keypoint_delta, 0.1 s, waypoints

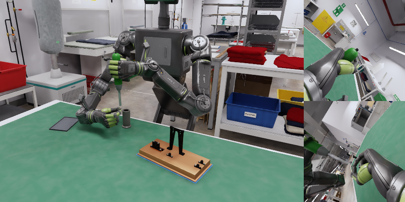R -127 426 990, 96 -25 14, 14 0 -99, 0, tips 17 39 106, 19 52 108, 7 44 71, -10 41 63, -22 39 57. L -203 214 997, -100 -6 6, 6 13 99, 0, tips 35 -63 103, 20 -36 70, 5 -35 69, -9 -31 65, -22 -30 63. Base. Camera 562, 0 36 93, 100 -1 0

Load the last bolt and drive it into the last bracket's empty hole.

R500500499t500502498i500496498m500500499r500500499l501501499 L500499501500501498500501498t499498499i500492486m500488489r498487489l500491485 B500500500
